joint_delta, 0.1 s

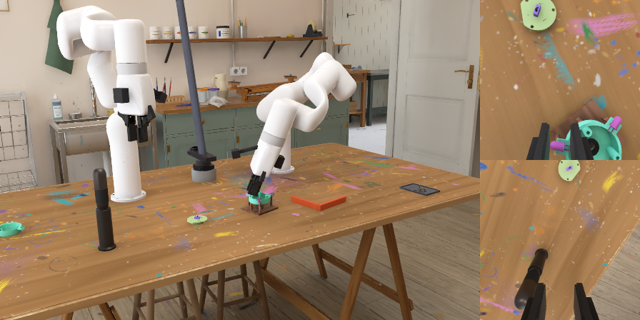R joints 56 -17 -57 112 -15 78 -113, 490 -400 311, 0 0 -100, 90 45 0, 28. L joints -24 55 71 107 -37 54 -53, 471 -38 97, -20 -30 -93, -92 39 7, 20. Camera 1656 -730 516, -85 46 -24, 48 88 -3

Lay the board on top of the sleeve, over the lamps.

L557460460483535490670500
